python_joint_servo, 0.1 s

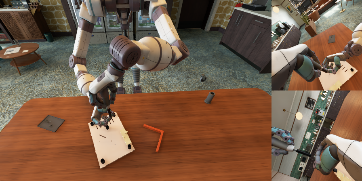R joints 24 29 -38 89 67 16 64, 737 -80 934, 49 84 21, 87 -49 -7, 0, tips 26 50 133, 29 66 135, 9 56 78. L joints 69 16 -49 84 65 -82 -24, 737 -79 1072, 4 8 -100, -26 96 7, 19, tips 21 -38 152, 33 -80 154, 8 -75 155. Torso joints 554. Base. Camera 1112 38 1487, -73 3 -68, 5 100 -2
right.servo_j([0.426, 0.500, -0.663, 1.552, 1.177, 0.287, 1.119])
right.gripper.move(0.000)
right.move_thumb(0.026, 0.050, 0.133)
right.move_index(0.029, 0.066, 0.135)
right.move_middle(0.009, 0.056, 0.078)
left.servo_j([1.209, 0.278, -0.863, 1.472, 1.136, -1.432, -0.427])
left.gripper.move(0.019)
left.move_thumb(0.021, -0.038, 0.152)
left.move_index(0.033, -0.080, 0.154)
left.move_middle(0.008, -0.075, 0.155)
torso.move(0.554)
base.move(0.000, 0.000, 0.000)

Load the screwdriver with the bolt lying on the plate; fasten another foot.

right.servo_j([0.425, 0.500, -0.664, 1.551, 1.177, 0.288, 1.121])
right.move_thumb(0.027, 0.059, 0.128)
right.move_index(0.030, 0.058, 0.130)
right.move_middle(0.009, 0.056, 0.079)
left.servo_j([1.204, 0.279, -0.863, 1.473, 1.136, -1.430, -0.428])
left.gripper.move(0.003)
left.move_thumb(0.026, -0.070, 0.140)
left.move_index(0.030, -0.057, 0.146)
left.move_middle(0.008, -0.066, 0.151)
